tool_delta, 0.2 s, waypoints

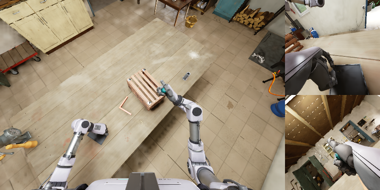R 59 477 200, -99 -4 -14, -12 -32 94, 0, tips 68 94 80, 21 32 67, 5 29 60, -10 28 57, -27 39 70. L -318 845 -14, -1 98 -21, -100 0 3, 1, tips 16 -34 108, 22 -58 109, 5 -43 74, -11 -40 66, -27 -37 60. Base. Head 0 69. Camera 869, 0 93 36, 100 0 0

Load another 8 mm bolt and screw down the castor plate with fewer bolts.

R500500500500499500501t496501500i500502497m500504498r500502496l500501497 L498500500500500500499t500500500i500500500m500500500r500500500l500500500
